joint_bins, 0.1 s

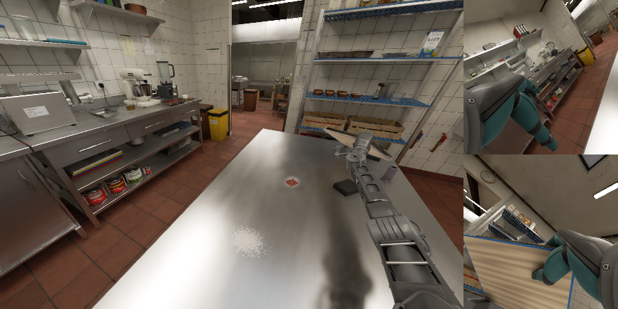R joints 10 69 36 38 -73 -26 110, 262 -1091 975, 8 -94 -34, -1 -34 94, 19, tips 16 26 125, 19 61 125, 3 59 125, -13 57 121. L joints 72 77 -70 125 46 -38 46, 569 241 900, 47 -17 -87, -80 32 -50, 96, tips 15 12 123, 22 -106 124, 4 -106 125, -12 -107 122. Torso joints 138. Base. Head -46 30. Camera 223 -64 1327, 60 -62 -51, -71 -70 0

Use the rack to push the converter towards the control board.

131 130 121 122 123 128 138 11 128 128 128 128 128 128 128 128 128 128 128 128 128 128 128 128 128 128 128 254 128 128 128 128 128 128 128 128 128 128 128 128 128 128 128 128 128 128
